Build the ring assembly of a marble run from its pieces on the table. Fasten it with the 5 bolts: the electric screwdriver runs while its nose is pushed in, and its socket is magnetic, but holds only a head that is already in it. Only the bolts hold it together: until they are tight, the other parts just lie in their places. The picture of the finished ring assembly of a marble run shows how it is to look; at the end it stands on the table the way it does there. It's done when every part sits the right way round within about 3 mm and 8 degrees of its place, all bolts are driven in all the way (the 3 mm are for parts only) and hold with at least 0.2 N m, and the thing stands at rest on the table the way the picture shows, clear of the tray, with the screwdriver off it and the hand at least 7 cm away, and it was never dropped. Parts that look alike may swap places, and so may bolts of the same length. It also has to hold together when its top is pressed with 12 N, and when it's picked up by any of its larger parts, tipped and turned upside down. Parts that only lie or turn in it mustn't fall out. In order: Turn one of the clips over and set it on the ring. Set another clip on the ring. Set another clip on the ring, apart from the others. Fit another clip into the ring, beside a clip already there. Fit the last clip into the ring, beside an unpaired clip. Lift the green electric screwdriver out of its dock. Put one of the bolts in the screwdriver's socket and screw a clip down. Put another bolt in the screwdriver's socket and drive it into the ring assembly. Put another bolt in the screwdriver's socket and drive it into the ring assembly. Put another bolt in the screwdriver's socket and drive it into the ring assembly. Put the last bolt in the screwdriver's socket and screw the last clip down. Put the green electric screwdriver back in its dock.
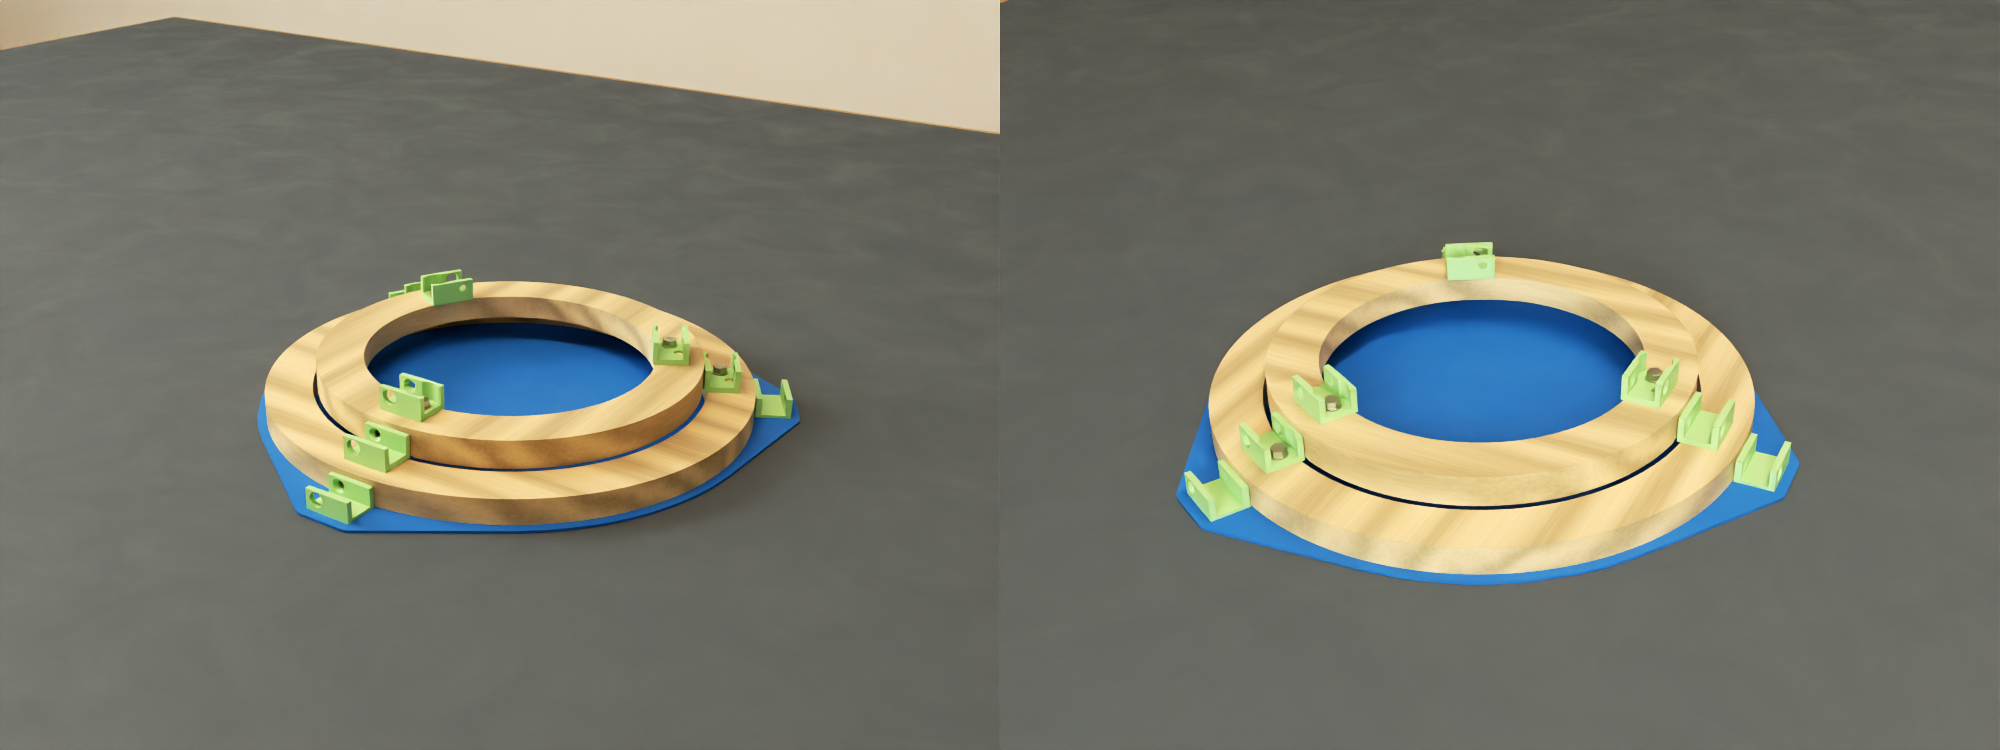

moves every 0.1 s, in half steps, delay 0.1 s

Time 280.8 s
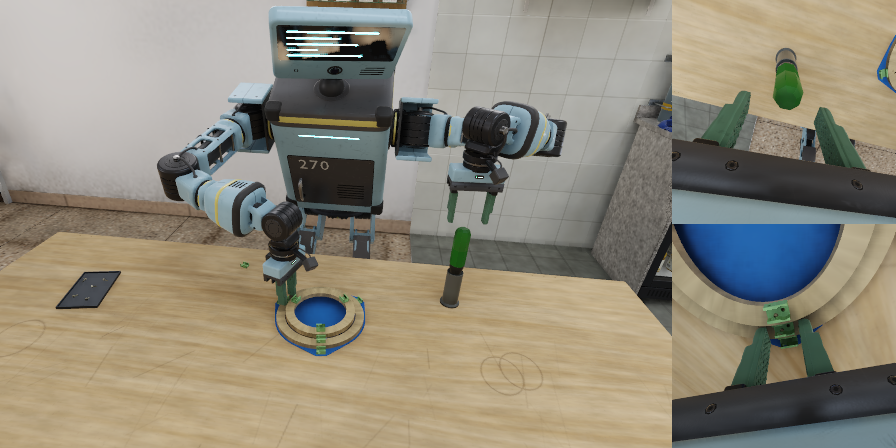C528 R474656445502600502454503411030e406592482 L577605452500600500400500507066e634569501

R491450512500490500504
R477446528500472500500
R461454544500450500500
R448472561498432501500
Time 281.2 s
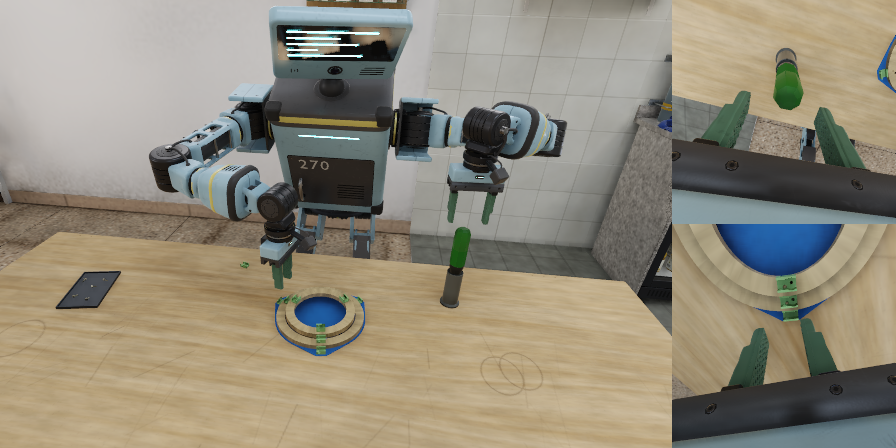C528 R469645451501600502475502403034e399587485 L577605452500600500400500507066e634569501

R440488571497422499500
R433498575500418500500
R433502575500416500500e428488555
R436502576500416500500
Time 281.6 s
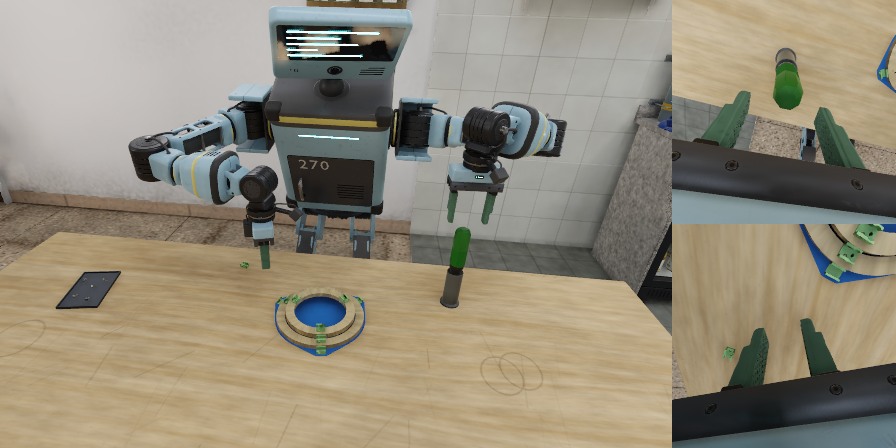C528 R455644468501600501536500407034e382584496 L577605452500600500400500507066e634569501

R437502575500418500500
R441510568500424500500
R448522557501434502500
R461538544501450502500
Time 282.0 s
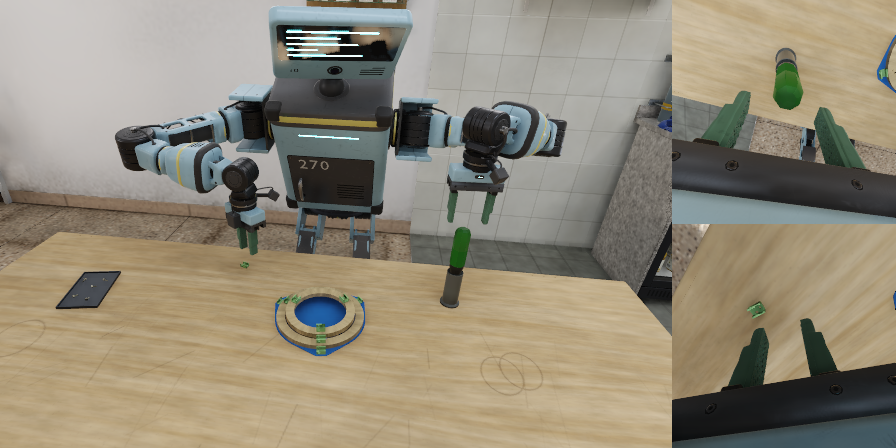C528 R442646483501600501581500441034e370584510 L577605452500600500400500507066e634569501

R475546529500468500500
R489542513500484500500e494512513
R496536505
R500524500
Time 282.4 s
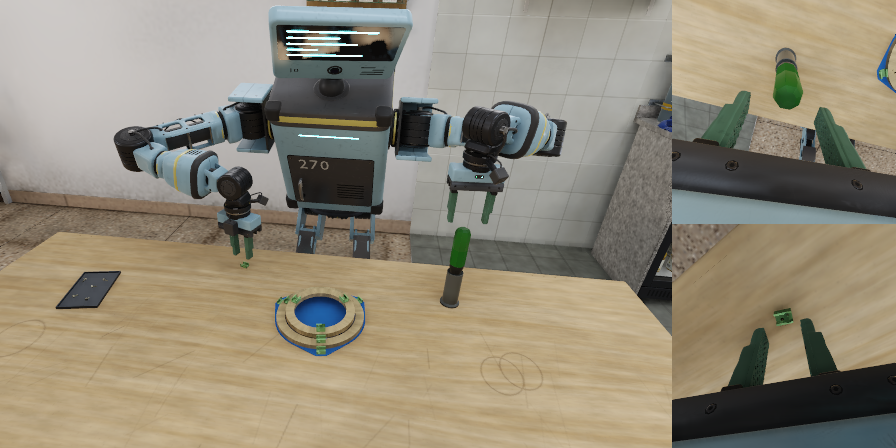C528 R438655487501600501589500455034e367587514 L577605452500600500400500506066e634568501

R500514500
hold
hold
R500500500
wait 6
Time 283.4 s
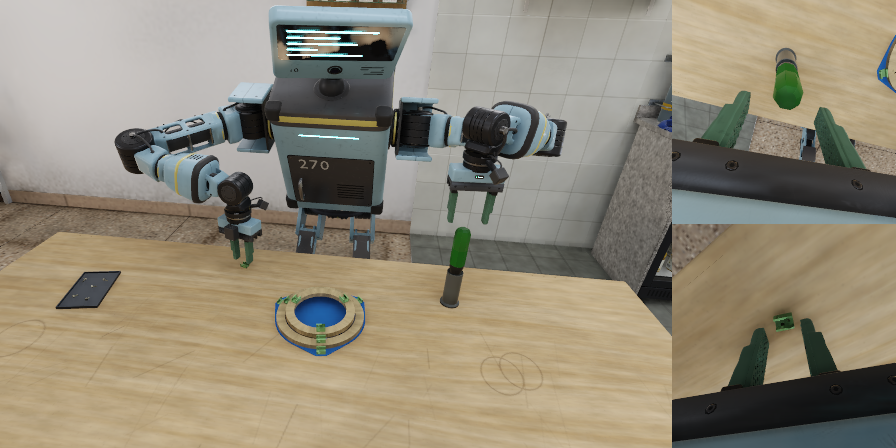C528 R438657487501600501589500455034e367588514 L577605452500600500400500507066e634568501

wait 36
R500506500
R500512500
R499518498500502500500
R499520498
R500516500
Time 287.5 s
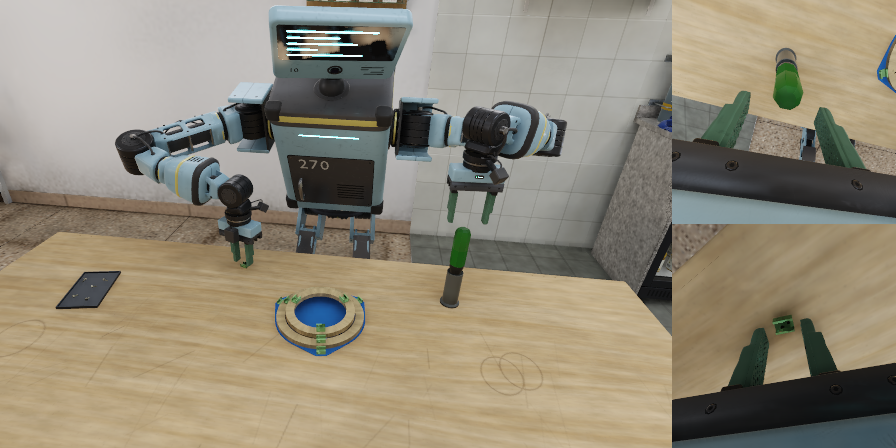C528 R438660486501600501589500454034e368590514 L577605452500600500400500507066e634568501

R500510500
hold
R500502500
R500500500500500500466
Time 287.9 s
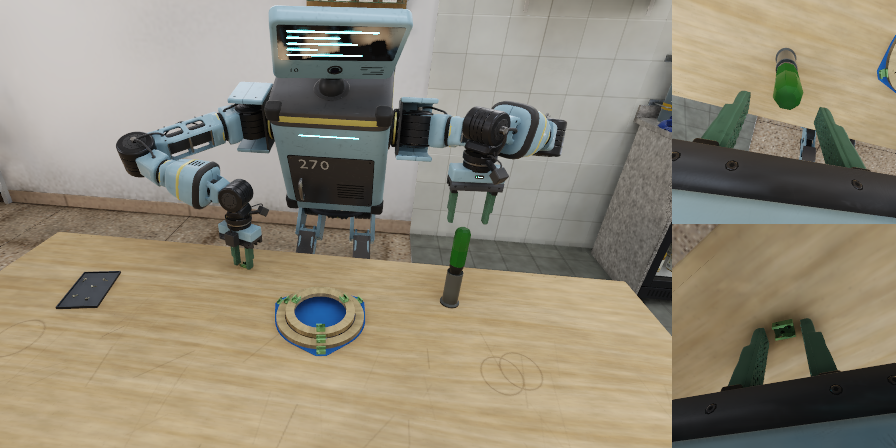C528 R438662486501600501589500454034e368591514 L577605452500600500400500507066e634568501

R500500500
hold
hold
hold
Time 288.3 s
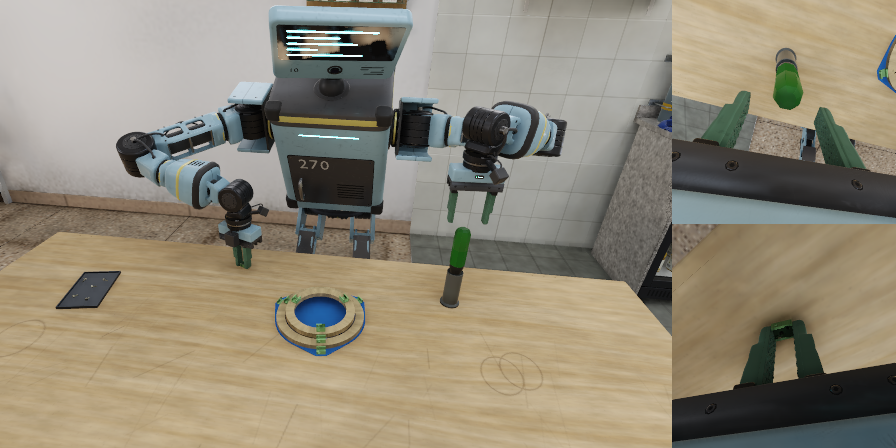C528 R438662486501600501589500454019e368591514 L577605452500600500400500507066e634568501

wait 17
R500494500
R500486500
R500470500
R503454501500502500500
R513444495501516502500
